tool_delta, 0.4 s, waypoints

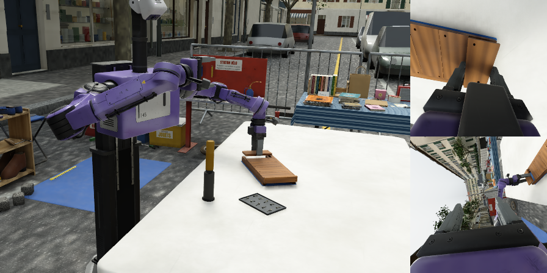R 20 157 1309, 61 1 79, -1 100 0, 74. L 262 571 1769, 1 100 -5, -20 5 98, 58. Base. Camera 1392, 1 28 96, 100 -3 0

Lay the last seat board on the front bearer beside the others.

R500500500500500500500 L501500506500500500490 B500500500
